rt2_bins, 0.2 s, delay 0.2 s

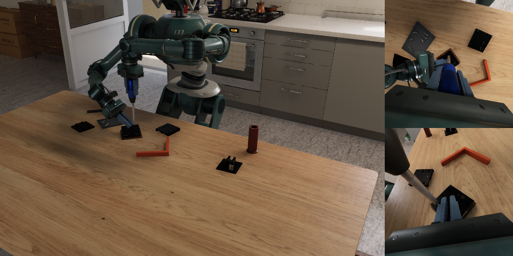R 415 -14 809, -12 78 -62, 99 16 0, 8. L 384 -11 958, 0 0 -100, 2 100 0, 35. Base. Camera 1525 1064 1551, -74 -49 -45, -55 83 0

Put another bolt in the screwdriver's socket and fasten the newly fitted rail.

0 128 128 126 128 128 128 235 128 128 126 128 128 128 255 128 128 128
